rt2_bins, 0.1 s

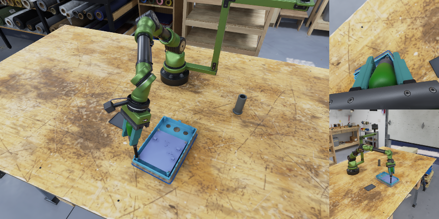R 595 44 940, 31 -18 -94, -50 -87 0, 37. Camera 924 304 1481, -65 -26 -72, -36 93 -2

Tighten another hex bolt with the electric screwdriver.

0 128 128 128 128 128 128 180
